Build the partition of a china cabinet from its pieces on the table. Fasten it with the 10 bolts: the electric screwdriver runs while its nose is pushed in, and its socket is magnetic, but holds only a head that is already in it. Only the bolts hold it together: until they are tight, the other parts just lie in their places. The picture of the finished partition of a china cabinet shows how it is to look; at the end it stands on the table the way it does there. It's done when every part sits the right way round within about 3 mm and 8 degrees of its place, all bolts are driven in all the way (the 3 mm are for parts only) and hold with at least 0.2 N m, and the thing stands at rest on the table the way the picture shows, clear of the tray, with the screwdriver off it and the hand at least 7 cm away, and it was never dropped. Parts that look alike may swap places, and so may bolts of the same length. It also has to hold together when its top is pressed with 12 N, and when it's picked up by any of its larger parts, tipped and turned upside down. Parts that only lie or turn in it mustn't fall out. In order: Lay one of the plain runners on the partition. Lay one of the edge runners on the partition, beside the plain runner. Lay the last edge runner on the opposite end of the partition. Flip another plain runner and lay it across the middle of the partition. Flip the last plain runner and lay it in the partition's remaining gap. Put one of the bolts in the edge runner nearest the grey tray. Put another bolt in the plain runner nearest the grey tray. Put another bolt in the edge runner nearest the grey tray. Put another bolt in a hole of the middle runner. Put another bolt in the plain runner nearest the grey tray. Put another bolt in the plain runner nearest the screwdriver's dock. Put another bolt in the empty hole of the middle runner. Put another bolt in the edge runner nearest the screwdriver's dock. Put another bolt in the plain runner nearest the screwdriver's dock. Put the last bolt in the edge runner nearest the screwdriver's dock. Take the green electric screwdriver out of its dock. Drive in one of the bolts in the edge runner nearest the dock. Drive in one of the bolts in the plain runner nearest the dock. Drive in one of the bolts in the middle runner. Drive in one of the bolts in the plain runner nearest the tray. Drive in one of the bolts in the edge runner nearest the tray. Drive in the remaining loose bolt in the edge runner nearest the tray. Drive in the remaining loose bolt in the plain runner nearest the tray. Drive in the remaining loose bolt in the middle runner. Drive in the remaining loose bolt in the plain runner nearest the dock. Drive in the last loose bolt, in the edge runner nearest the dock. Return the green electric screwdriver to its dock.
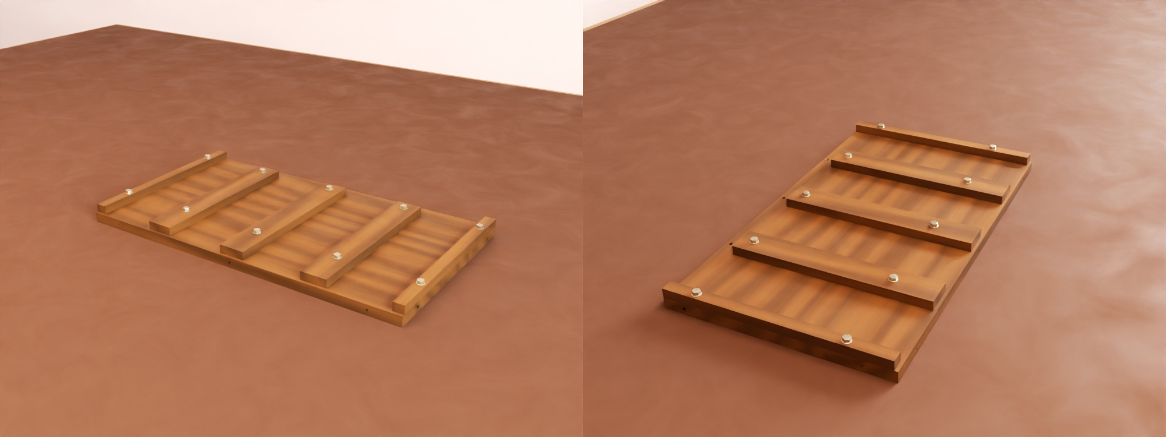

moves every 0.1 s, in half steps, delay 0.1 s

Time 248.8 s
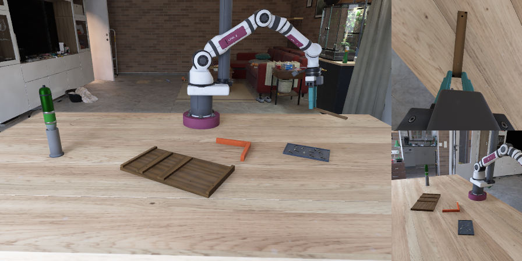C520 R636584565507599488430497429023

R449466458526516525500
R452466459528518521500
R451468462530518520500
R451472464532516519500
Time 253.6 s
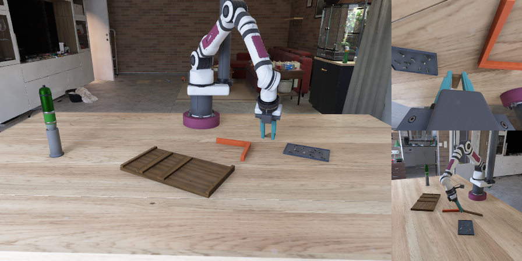C520 R566591485515591539408498540023

R496532495466500515500
R495528496468500514500
R498520497472500513500
R499514498479500508500
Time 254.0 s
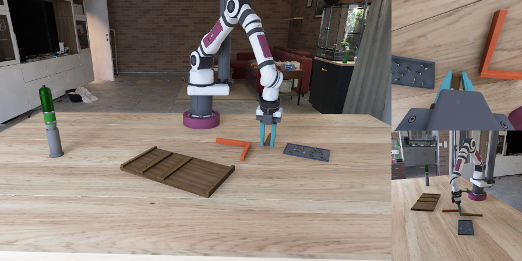C520 R565598484505599515409498541023

R500510497483500508500
R502506499486500505500
R502502499492500503500
hold
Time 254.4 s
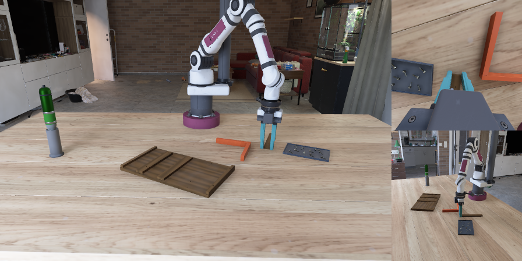C520 R566600484499600502409499541023

hold
R500502500500500500500
hold
hold
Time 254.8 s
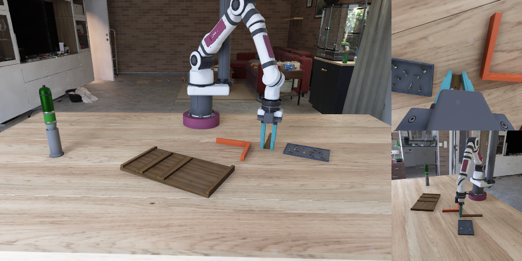C520 R566600483499600501409499541023

hold
hold
hold
hold
R500502500500500500512
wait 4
